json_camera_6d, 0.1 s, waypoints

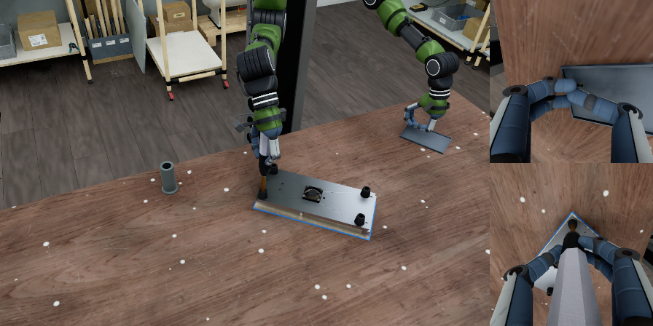R 52 -17 1102, -2 74 67, -43 -61 66, 19, tips 0 -17 145, 12 17 145, -12 19 145. L 571 -128 1494, -33 53 78, 56 78 -29, 0, tips 0 4 128, 12 -3 130, -12 -5 130. Base. Camera 1683, 2 -73 -68
{"right": {"position": [0.052, -0.017, 1.102], "rotation": [-0.902, 0.279, -0.329, -0.431, -0.610, 0.665], "gripper": 0.019, "thumb": [0.000, -0.017, 0.145], "index": [0.012, 0.017, 0.145], "middle": [-0.012, 0.019, 0.145]}, "left": {"position": [0.571, -0.128, 1.494], "rotation": [0.758, -0.341, 0.556, 0.560, 0.777, -0.287], "gripper": 0.000, "thumb": [0.000, 0.004, 0.128], "index": [0.012, -0.003, 0.130], "middle": [-0.012, -0.005, 0.130]}, "base": [0.000, 0.000, 0.000]}

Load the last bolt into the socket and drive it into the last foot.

{"right": {"position": [0.052, -0.015, 1.105], "rotation": [-0.902, 0.280, -0.328, -0.431, -0.610, 0.665], "gripper": 0.004, "thumb": [0.000, 0.010, 0.130], "index": [0.012, -0.007, 0.134], "middle": [-0.012, -0.004, 0.135]}, "left": {"position": [0.571, -0.132, 1.489], "rotation": [0.753, -0.345, 0.561, 0.566, 0.775, -0.282], "gripper": 0.000, "thumb": [0.000, 0.002, 0.127], "index": [0.012, -0.001, 0.128], "middle": [-0.012, -0.002, 0.128]}, "base": [0.000, -0.001, 0.000]}
